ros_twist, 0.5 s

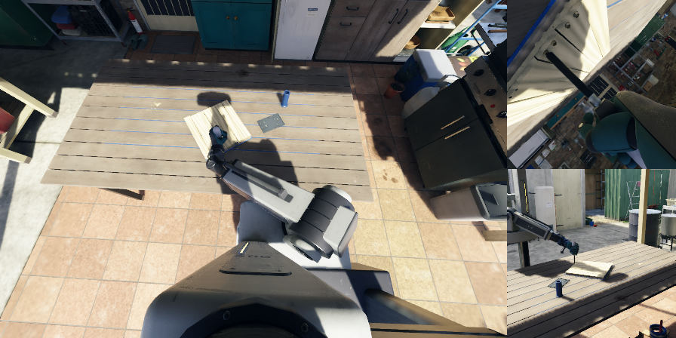R 517 331 144, 84 -54 -5, 52 83 -20, 0, tips 35 65 102, 18 32 74, 5 29 74, -8 26 68, -20 27 70. Base. Camera 9 174 884, 36 1 -93, 3 -100 0

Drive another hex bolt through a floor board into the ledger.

twist: {linear: {x: 0.001, y: -0.002, z: 0.004}, angular: {x: 0.00, y: 0.00, z: 0.00}}
gripper: {position: 0.000}
thumb: {thumb_x: 0.000, thumb_y: 0.004, thumb_z: -0.003}
index: {index_x: 0.000, index_y: 0.000, index_z: 0.000}
middle: {middle_x: 0.000, middle_y: 0.000, middle_z: 0.000}
ring: {ring_x: 0.000, ring_y: -0.002, ring_z: -0.002}
little: {little_x: 0.001, little_y: 0.000, little_z: 0.000}
cmd_vel: {linear: {x: 0.000, y: 0.000}, angular: {z: 0.000}}
